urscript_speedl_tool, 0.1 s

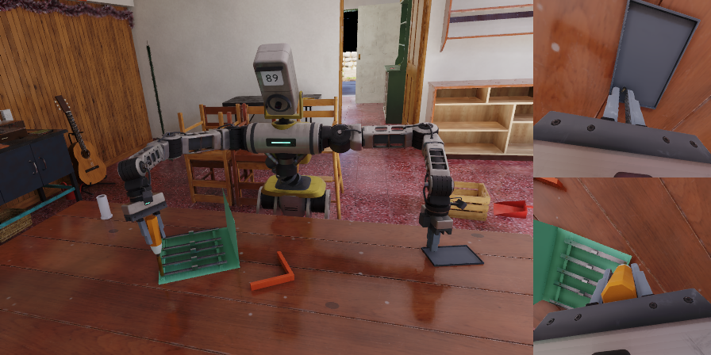R -360 507 858, 19 96 -18, -66 -1 -75, 33. L 487 631 920, 0 100 0, 0 0 -100, 12. Base. Camera 1417, -2 37 93, 100 6 0

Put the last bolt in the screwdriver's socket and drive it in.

speedl(in_tool([0.000, 0.000, 0.000, 0.00, 0.00, 0.00]), a=5) # right
rq_move(203) # right
speedl(in_tool([-0.009, 0.000, -0.002, 0.00, 0.00, 0.00]), a=5) # left
rq_move(230) # left
set_base([0.000, 0.000, 0.00])
